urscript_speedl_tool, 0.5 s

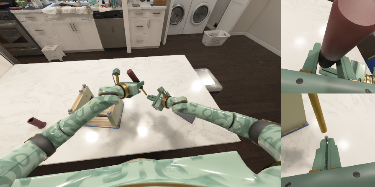R 56 522 368, -62 53 58, 52 -28 81, 2. L -8 398 378, 54 41 73, 83 -36 -42, 29. Base. Camera 680, 0 79 61, 100 0 0

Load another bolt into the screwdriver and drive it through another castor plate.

speedl(in_tool([0.019, 0.003, -0.005, 0.00, 0.00, 0.00]), a=5) # right
rq_move(254) # right
speedl(in_tool([0.000, 0.000, 0.000, 0.00, 0.00, 0.00]), a=5) # left
rq_move(255) # left
set_base([0.000, 0.000, 0.000])
